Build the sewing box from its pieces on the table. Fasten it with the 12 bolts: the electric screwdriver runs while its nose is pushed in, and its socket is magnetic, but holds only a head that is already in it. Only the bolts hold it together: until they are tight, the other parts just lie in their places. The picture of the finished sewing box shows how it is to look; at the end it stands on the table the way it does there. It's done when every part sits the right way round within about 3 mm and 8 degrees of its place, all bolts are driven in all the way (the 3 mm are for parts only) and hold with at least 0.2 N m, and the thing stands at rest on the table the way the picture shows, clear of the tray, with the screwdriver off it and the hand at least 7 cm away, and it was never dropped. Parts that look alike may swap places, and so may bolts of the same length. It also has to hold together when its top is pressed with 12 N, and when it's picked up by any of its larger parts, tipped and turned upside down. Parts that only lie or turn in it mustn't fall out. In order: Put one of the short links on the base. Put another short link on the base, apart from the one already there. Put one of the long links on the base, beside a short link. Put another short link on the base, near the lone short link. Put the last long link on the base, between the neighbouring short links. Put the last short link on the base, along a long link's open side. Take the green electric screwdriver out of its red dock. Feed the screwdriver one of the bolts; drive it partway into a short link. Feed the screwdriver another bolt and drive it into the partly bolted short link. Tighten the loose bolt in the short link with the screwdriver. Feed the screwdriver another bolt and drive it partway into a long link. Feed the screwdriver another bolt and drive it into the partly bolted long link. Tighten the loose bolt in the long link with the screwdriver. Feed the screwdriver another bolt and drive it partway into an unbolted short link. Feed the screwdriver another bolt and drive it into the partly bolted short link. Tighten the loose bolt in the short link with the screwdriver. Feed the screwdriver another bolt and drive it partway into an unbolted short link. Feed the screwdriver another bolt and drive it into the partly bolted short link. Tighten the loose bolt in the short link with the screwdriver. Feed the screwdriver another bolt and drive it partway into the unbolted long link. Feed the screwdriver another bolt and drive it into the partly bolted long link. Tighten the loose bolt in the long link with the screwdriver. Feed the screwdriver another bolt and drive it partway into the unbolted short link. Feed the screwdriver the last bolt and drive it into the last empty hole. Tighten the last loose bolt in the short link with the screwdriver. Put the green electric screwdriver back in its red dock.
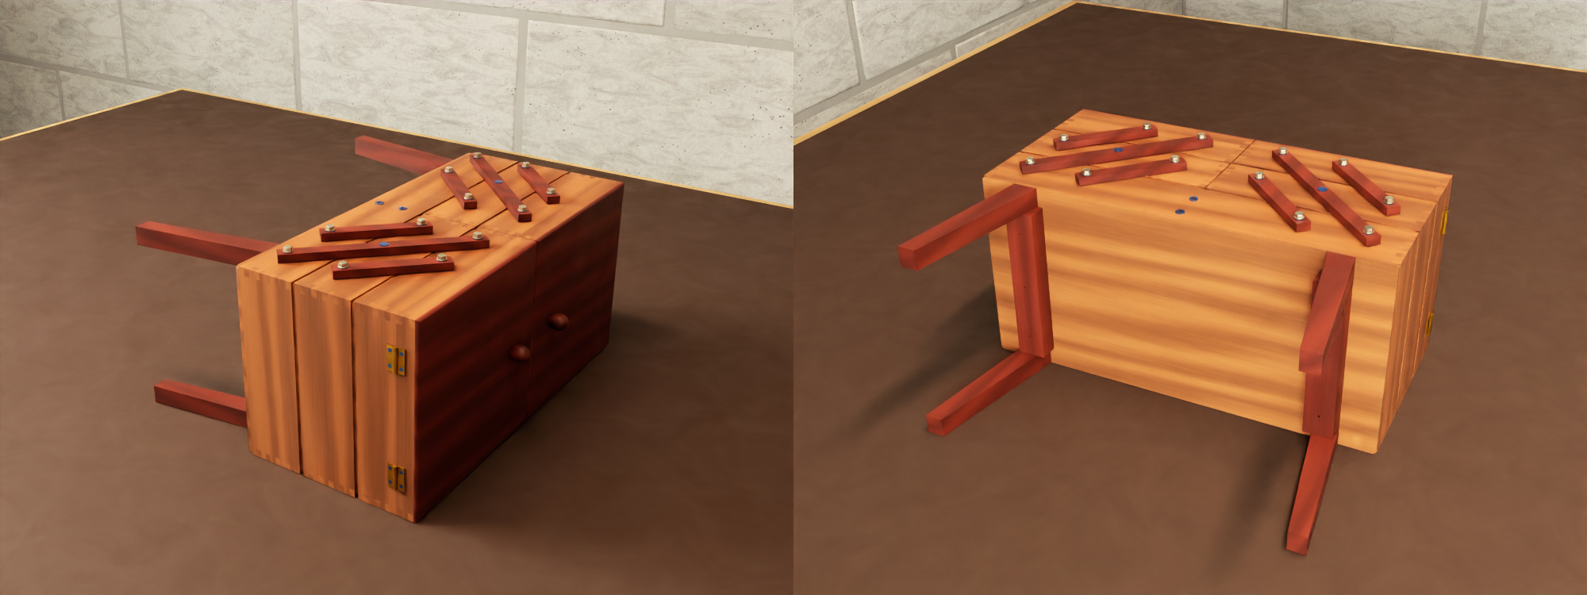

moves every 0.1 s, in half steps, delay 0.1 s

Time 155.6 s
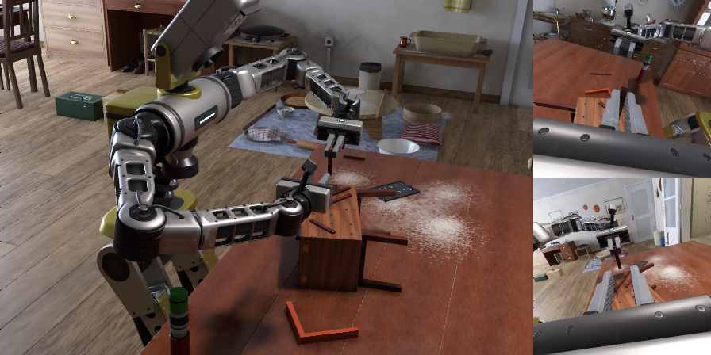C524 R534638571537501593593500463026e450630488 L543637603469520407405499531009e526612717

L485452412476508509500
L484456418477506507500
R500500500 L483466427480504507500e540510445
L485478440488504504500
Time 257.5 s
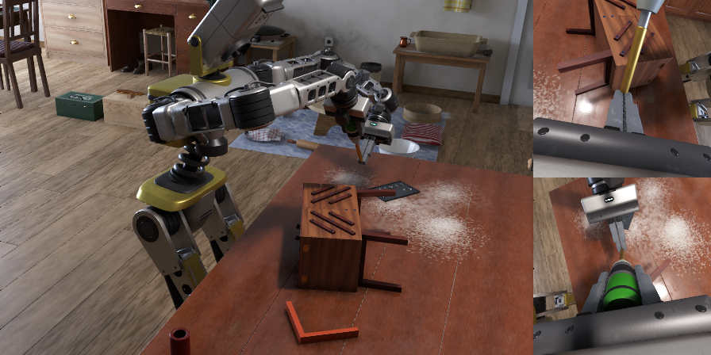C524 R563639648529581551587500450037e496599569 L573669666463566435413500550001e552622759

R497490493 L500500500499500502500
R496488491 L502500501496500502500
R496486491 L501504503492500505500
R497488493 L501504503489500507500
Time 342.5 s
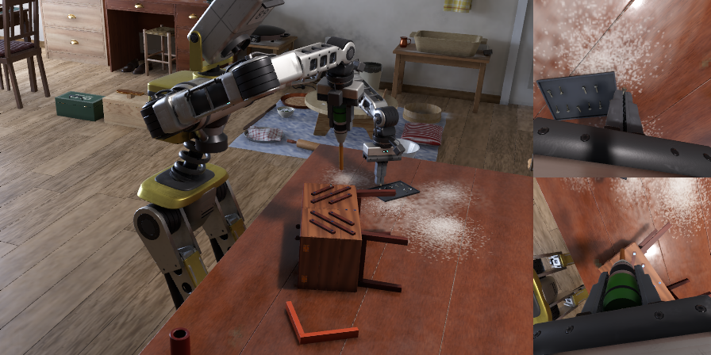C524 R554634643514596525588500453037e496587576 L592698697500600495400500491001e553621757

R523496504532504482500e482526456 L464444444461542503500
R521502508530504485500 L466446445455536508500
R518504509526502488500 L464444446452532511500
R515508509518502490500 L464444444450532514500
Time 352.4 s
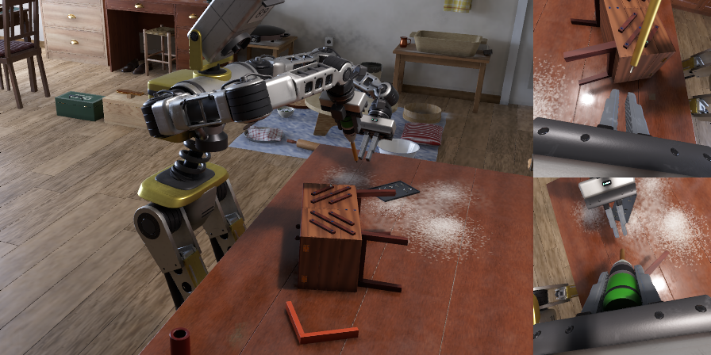C524 R557635644525587543586500450037e493591568 L576669671471575441409499542011e549620762

R452486471472500516500 L526532539548468482500
R451488473471498518500 L525532540551468484500
R449490472471500518500 L523532544552468487500
R449494472472500516500 L523532547550466490500e523486474
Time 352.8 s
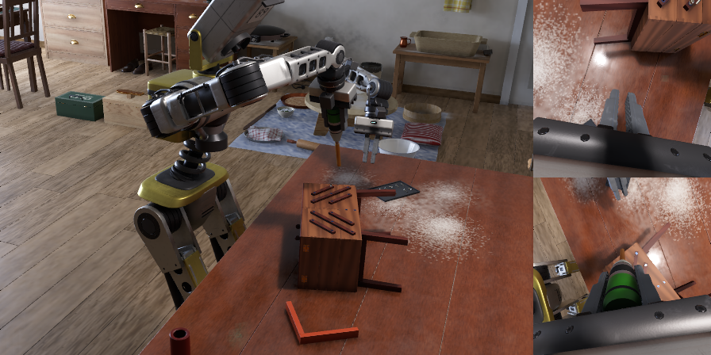C524 R547632638513596524587500450037e491583571 L581676680492594468402499520011e551618760

R453496474472500516500e490472520 L523534547548466494500
R458498477475500515500 L531542549537462496500e520496475
R467502481480500514500e495488516 L541556557523458500500
R483504485486500508500 L550560560512456500500e499506502
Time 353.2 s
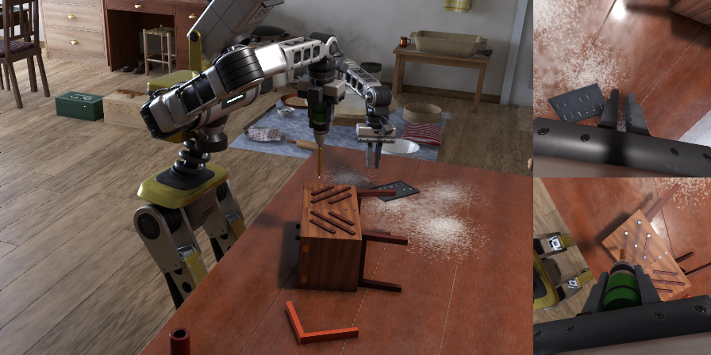C524 R537632632503600505586500450037e489578574 L588685691500600497400500493011e555618755

R496512491 L553566564504456500500
R506510494497500501500 L555560561500456500500
R505510496 L548558556500458500500
R504504498 L537548543498468499500
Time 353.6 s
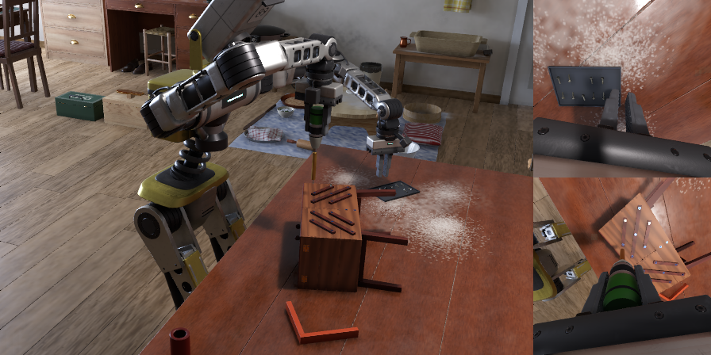C524 R536635630500600500586500450037e490578575 L599698704499600500408499461011e555621756

L523540528498480499500
R500498500 L512528512501490498500
L506518501
L501508498
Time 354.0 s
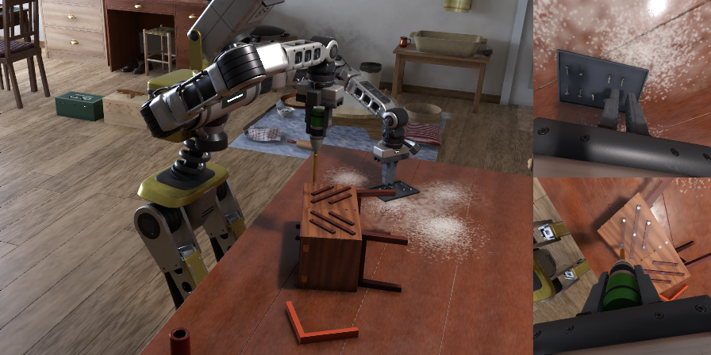C524 R537635630500600500586500450037e490578575 L603706709499600500414500449011e556623755

hold
hold
L500500500
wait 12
R502500501
R501504503
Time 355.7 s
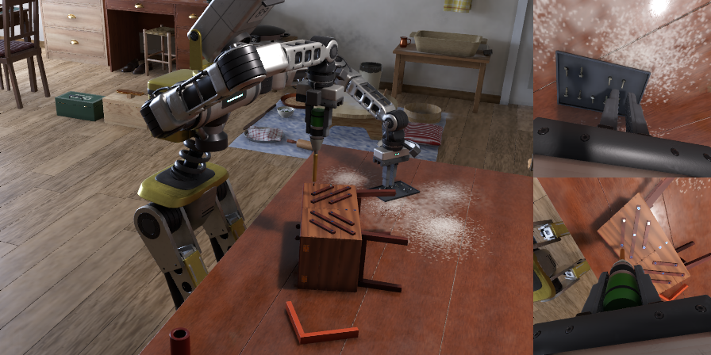C524 R537635630500600500586500450037e490578575 L603707709500600500414500449011e555623755

R502512504
R504518505
R504516505
R502512504
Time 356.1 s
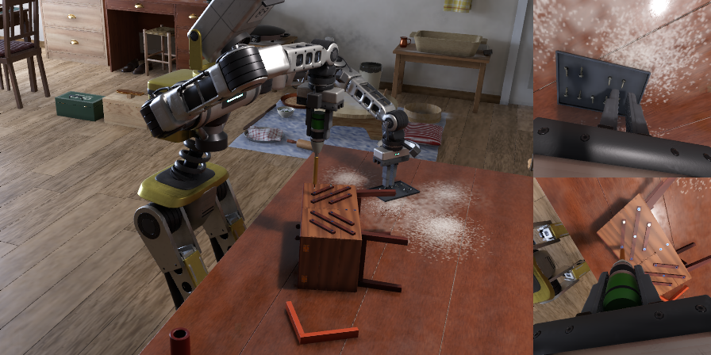C524 R537638631500600500587500450037e492580575 L603707709500600500414500449011e555623755

R501508503
R500504500
R500502500
hold
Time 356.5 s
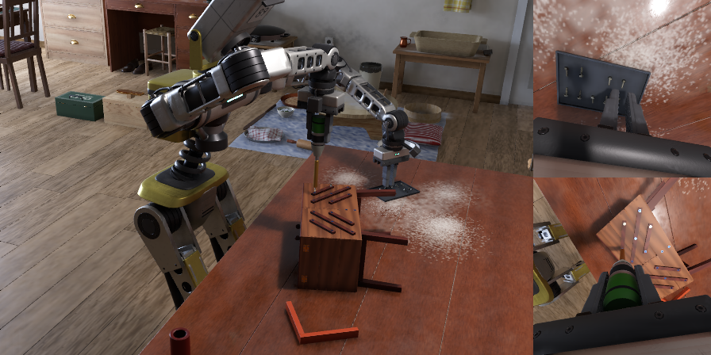C524 R538640631500600500586500450037e492580575 L603707709500600500414500449011e555623755

R499502502
R500502500
R500502500
R500504500
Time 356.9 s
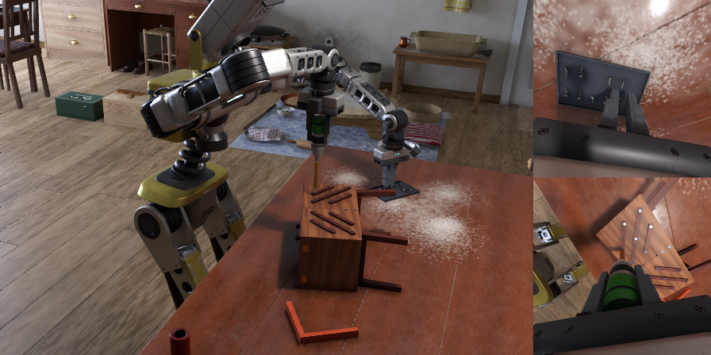C524 R538641631500600500586500450037e492581575 L603707709500600500414500449011e555623755

hold
hold
hold
hold
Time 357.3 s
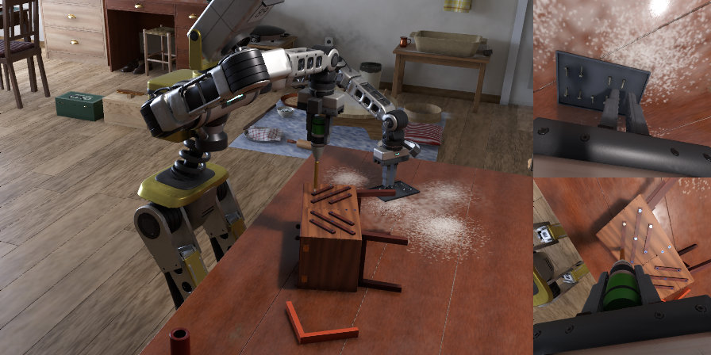C524 R538641631500600500586500450037e492581575 L603707709500600500414500449011e555623755

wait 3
R498502499
R496500500
R496500500
R496500500
R498500499
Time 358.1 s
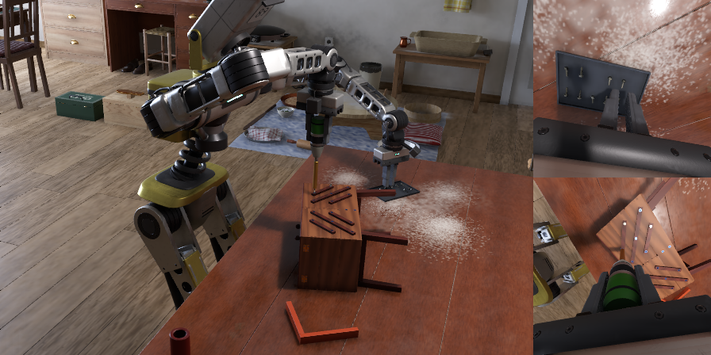C524 R537641631500600500587499450037e492580575 L603707709500600500414500449011e555623755

R502500501
R504502500
R503502502
hold
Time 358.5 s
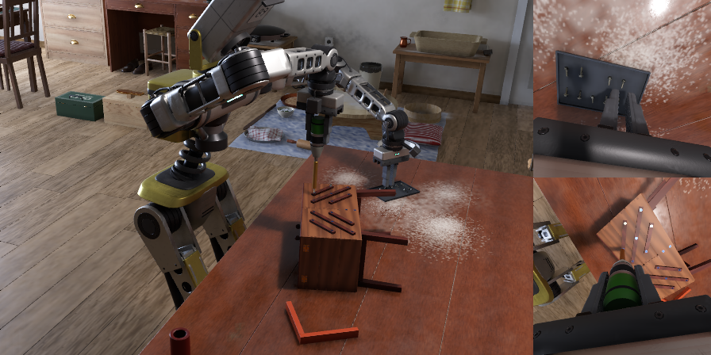C524 R537641631500600500586500450037e492581575 L603707709500600500414500449011e555623755

hold
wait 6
R504500498
R503500495
hold
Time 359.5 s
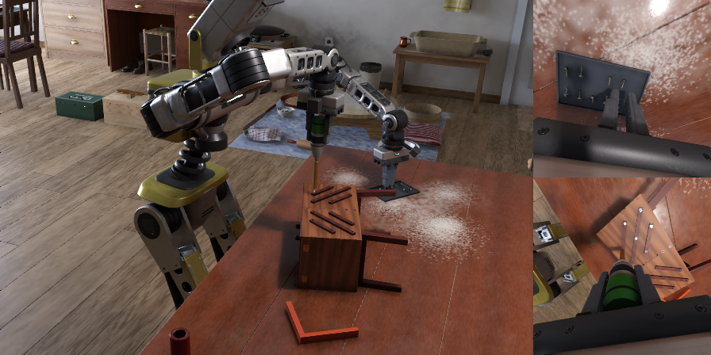C524 R538641631500600500587500450037e492581575 L603707709500600500414500449011e555623755

R498500499
R496500502
R497500505
R498502503
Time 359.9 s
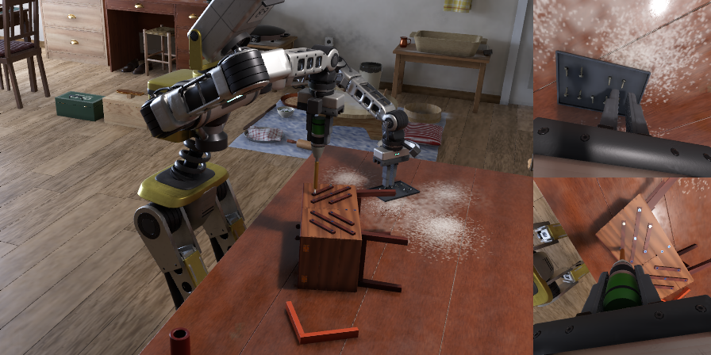C524 R538641631500600500586500450037e492581575 L603707709500600500414500449011e555623755

hold
R500504500
hold
hold
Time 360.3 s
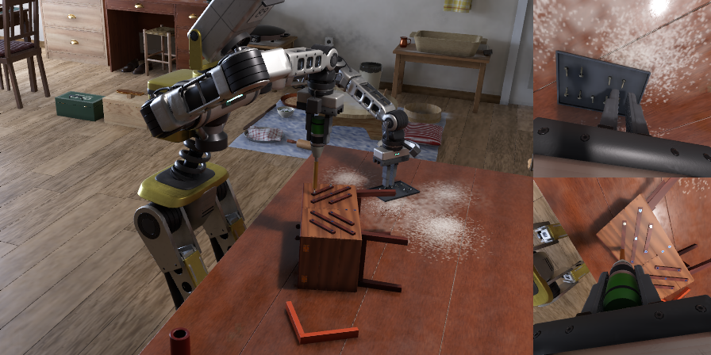C524 R537641631500600499586500450037e492581575 L603707709500600500414500449011e555623755

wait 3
R500500500
R498494499
R497486498
R498474496
R496470495
